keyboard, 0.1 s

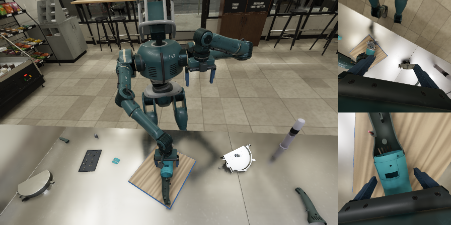R -57 818 476, -1 100 -1, -100 -1 3, 101. L 125 425 690, 0 100 0, 99 0 14, 110. Base. Camera 1618, -4 67 74, 100 6 0

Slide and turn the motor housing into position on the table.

R> f1
